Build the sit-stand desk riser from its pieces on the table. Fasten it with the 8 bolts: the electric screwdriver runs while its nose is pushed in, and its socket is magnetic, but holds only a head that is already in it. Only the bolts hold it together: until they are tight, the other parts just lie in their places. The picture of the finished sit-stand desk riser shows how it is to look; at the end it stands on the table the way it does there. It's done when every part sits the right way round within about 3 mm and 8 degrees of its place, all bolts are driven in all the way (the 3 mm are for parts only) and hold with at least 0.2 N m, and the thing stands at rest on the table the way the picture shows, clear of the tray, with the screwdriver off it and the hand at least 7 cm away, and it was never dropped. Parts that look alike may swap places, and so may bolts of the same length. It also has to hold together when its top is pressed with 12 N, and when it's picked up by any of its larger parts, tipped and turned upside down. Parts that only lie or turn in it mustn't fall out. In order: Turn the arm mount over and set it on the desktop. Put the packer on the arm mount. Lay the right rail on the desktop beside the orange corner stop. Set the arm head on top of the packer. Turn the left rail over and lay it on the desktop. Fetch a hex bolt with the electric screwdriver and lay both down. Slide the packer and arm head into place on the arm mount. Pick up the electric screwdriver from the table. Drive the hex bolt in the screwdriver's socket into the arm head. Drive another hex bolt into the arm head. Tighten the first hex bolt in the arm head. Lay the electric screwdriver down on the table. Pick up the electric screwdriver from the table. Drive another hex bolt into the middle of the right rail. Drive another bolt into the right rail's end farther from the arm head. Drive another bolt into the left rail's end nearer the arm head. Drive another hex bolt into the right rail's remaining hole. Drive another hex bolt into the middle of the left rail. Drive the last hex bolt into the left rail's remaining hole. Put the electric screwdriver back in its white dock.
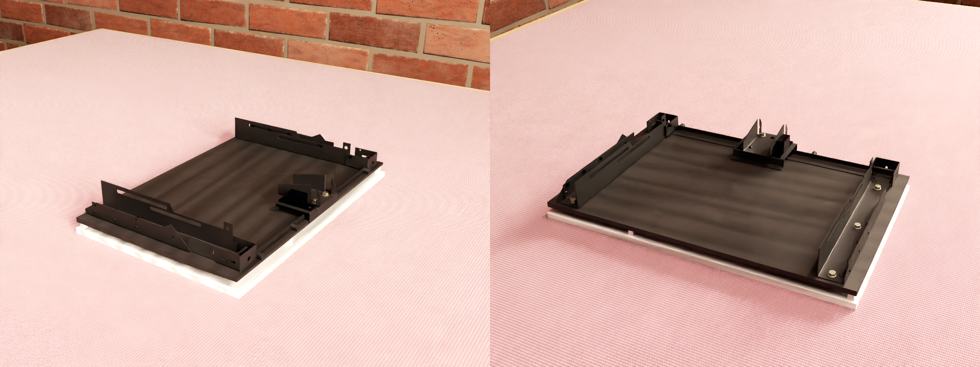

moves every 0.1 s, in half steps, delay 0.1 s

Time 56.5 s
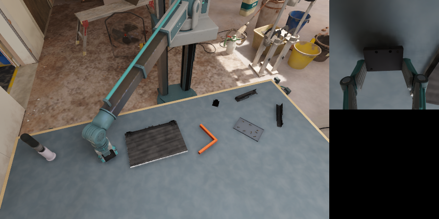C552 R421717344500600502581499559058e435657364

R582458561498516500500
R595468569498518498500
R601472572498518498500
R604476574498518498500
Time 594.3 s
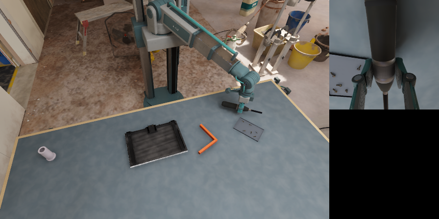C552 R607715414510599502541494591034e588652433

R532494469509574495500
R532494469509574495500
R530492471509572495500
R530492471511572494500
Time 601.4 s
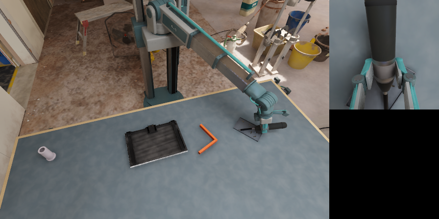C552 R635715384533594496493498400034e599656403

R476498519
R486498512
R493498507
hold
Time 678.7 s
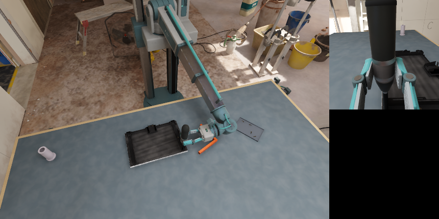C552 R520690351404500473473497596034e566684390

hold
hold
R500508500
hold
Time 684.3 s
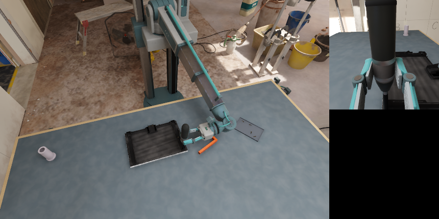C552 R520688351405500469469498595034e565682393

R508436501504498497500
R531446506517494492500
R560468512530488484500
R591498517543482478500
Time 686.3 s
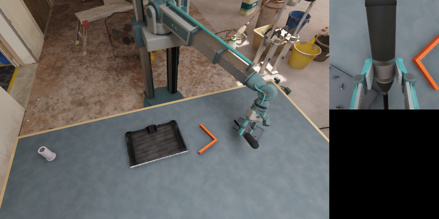C552 R603702363476588459404471495034e599647408

R629530526520438467500
R622534523516440468500
R610536519512444468500
R579538513507460477500
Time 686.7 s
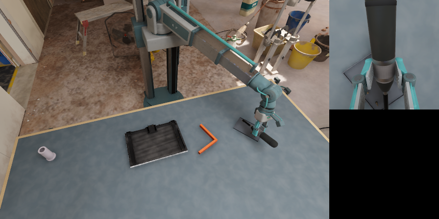C552 R627708368507594467410492457034e604650407

R546538508504476485500
R519526503
R506514501
R500504500
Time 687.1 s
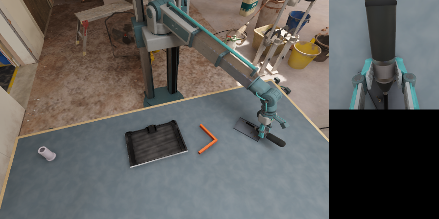C552 R633713370516594470415498448034e605654406

hold
hold
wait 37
R500488500500502498500
R500476500501506496500
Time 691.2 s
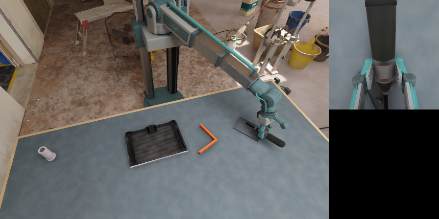C552 R633713370516594470415498448034e605655406

R502472502505520493500
R506476501508538487500
R510486501512554482500
R514492500515564480500
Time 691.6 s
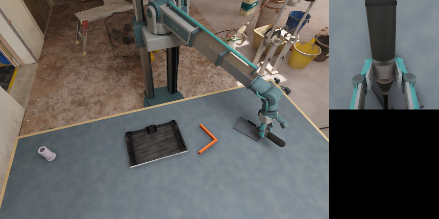C552 R633710369517594471409504459034e605652406

R514494502517568477500
R514496502517570477500
R512496502517572477500
R512496502517572479500
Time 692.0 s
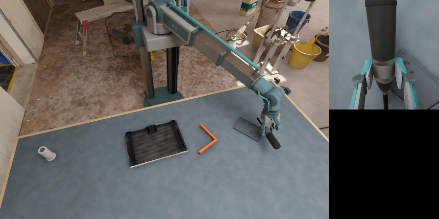C552 R634709368518595473402517495034e606651405

R512496502517570479500
R512496502518570481500
R512496502520570481500
R512498502520572481500
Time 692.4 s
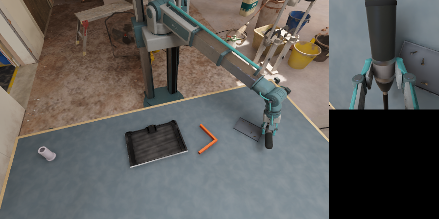C552 R635709368518595476410526534034e607651404

R512498502520572481500
R513498504520572481500
R513498504520570483500
R513498504520570483500
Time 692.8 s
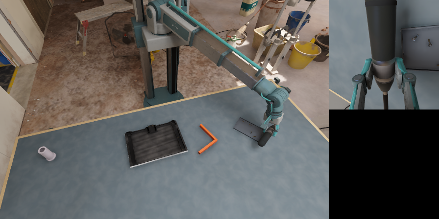C552 R636710368519596479433529569034e609651403

R512498502520572483500
R512498502520572483500
R514498502520572485500
R515498504520572485500
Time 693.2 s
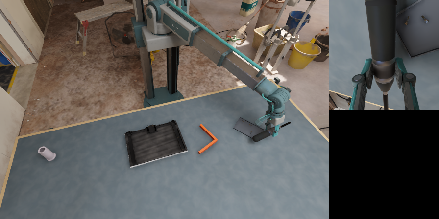C552 R637710369521596482468524591034e610651402

R515498504522572485500
R513498504522572485500
R512496502522570487500
R512496500522570487500
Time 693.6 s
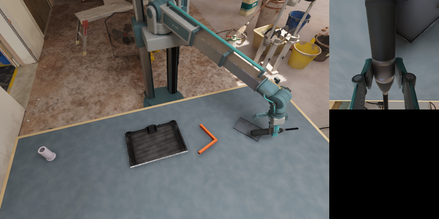C552 R638711371522596485507514599034e611651401

R512494500522570487500
R512496502522572487500
R511496505525572488500
R513496504525572488500
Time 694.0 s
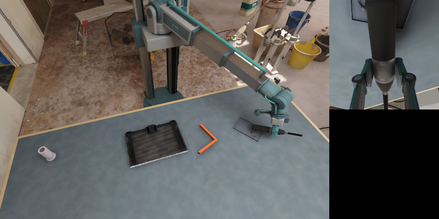C552 R639711372524596488545500589034e612651400

R513496504525572490500
R515496504525572490500
R512496502525572490500
R512496502525572490500
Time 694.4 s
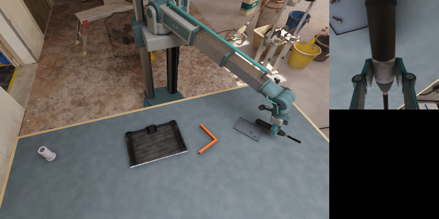C552 R642711374526596491575486564034e614651398

R512496502525572490500
R513498504525572490500
R513498504525570490500
R513498504525570492500
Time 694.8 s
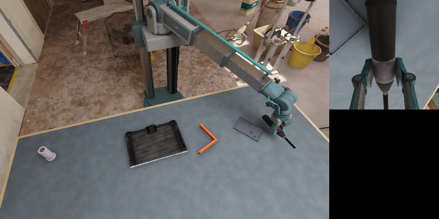C552 R644711376528596494593475528034e615651397

R512496502525570492500
R514496502527572492500
R512496502527572494500
R512498502527572494500
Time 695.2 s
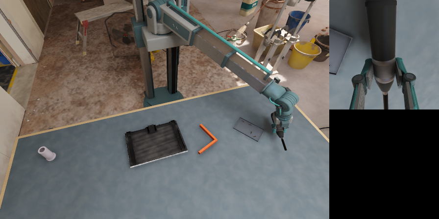C552 R647711377530595496595470488034e616651397

R513498504527572494500
R513498504527572494500
R513498504527570494500
R512498502528570496500
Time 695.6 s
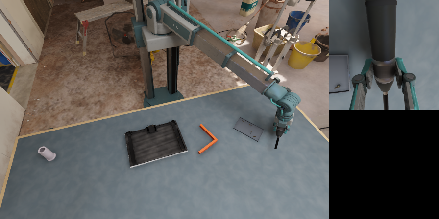C552 R651710378532595498578473444034e618651395

R512496502528570496500
R514494502528572496500
R512494502528572496500
R512494502528570498500
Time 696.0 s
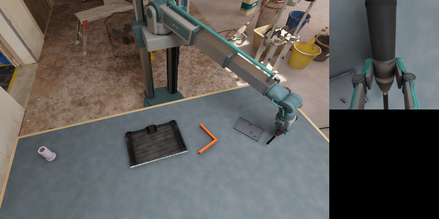C552 R654710379533594500554481418034e619651394

R513498504528568498500
R513502504528566498500
R508510503522552497500
R504520501514534498500
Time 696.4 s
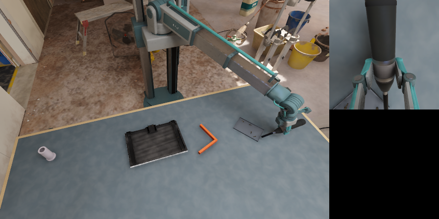C552 R658709378534594502520494402034e621651393

R502522502
hold
R500506502
hold
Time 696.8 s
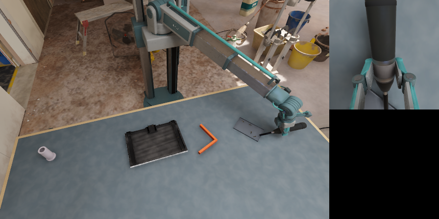C552 R658713378534594502510499400034e621654393

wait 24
R496500499500502500500
R490502497
R481506495500504500500
R475508493500504498500
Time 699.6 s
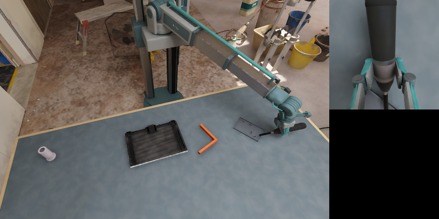C552 R658713378534594502509499400034e620655393

R473508494
R473504496
R473502496
R473498496500502500500
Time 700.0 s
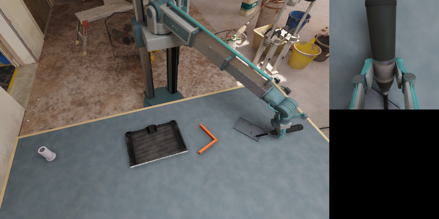C552 R654715377535594501507499400034e617656393

R476498487500512500500
R481498476500526498500
R481498478500528498500
R477496493500522498500
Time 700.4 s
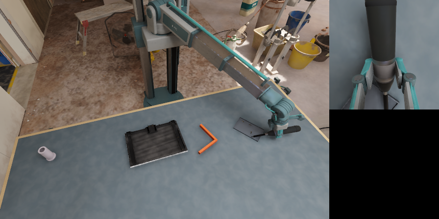C552 R651715375534594499502498400034e614656392

R473496510
R471498522
R467498527
R467498527
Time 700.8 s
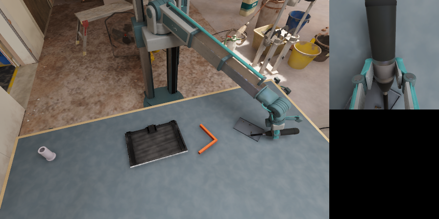C552 R647715375535594496493498400034e610656394

R465500527
R465500527
R463500527
R463498525
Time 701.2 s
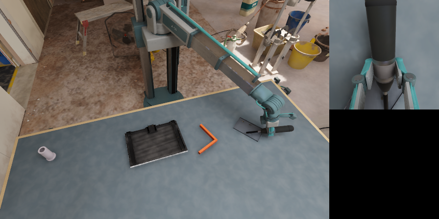C552 R642715379534594496493498400034e605656399

R465498525
R465496525
R465498527
R465498527
